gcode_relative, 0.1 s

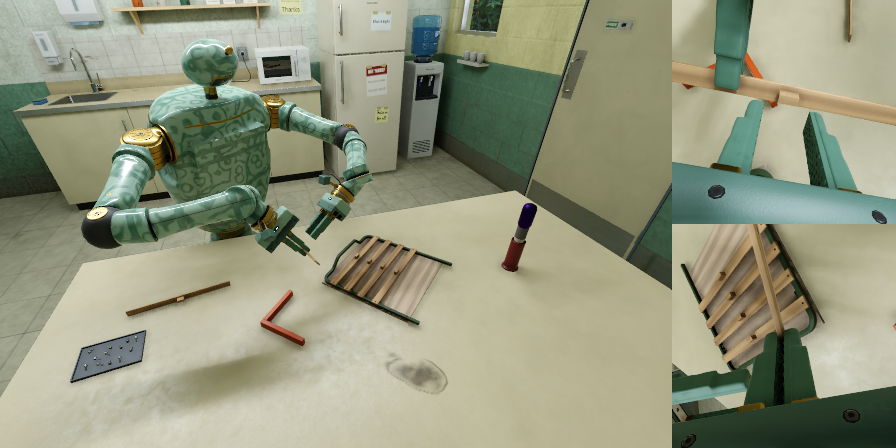R 574 -114 159, 45 45 -77, -20 -79 -58, 3. L 544 -45 165, -20 -78 -59, -87 42 -27, 34. Base. Camera 1086 -575 692, -54 63 -55, 77 63 -3

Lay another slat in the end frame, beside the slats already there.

T1 G91 G1 X0.0 Y0.0 Z0.0 A0.0 B0.0 C0.0 S4.1
M100 (base) 7.7 9.2 -2.4
